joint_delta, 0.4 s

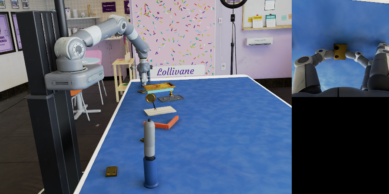R joints -70 69 14 56 -33 65 -37, 233 704 11, 0 2 -100, -21 98 2, 30, tips 0 -29 158, 30 115 165, 0 24 160, -30 114 166. Torso joints 747. Base. Camera 780 -1210 504, -26 92 -28, 96 26 -6

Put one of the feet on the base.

R499496500500500503499485t500504498i500498501m500492498r500499500
